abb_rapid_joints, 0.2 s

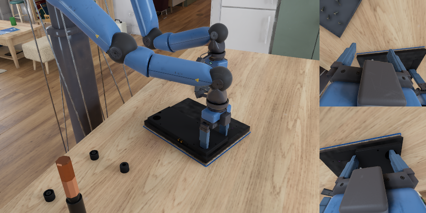R joints -16 40 44 0 -85 29, 627 -53 46, -1 0 -100, -21 -98 0, 93. L joints 0 10 100 0 -109 60, 494 217 91, 1 -1 -100, 86 -50 1, 94. Torso joints 691. Base. Camera 925 -759 638, -51 69 -52, 82 58 -4
T_ROB_R: MoveAbsJ [-16.5,39.7,44.4,0.2,-84.6,28.6], vmax, fine, tool0;
T_ROB_R: g_MoveTo 93.0;
T_ROB_L: MoveAbsJ [0.2,9.8,99.6,-0.1,-109.3,59.8], vmax, fine, tool0;
T_ROB_L: g_MoveTo 94.0;
Set_torso [691.1];
Set_base [0.0,0.0,0.0];

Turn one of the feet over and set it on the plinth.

T_ROB_R: MoveAbsJ [-16.2,38.6,48.4,0.2,-87.5,28.9], vmax, fine, tool0;
Set_base [0.0,0.1,0.0];
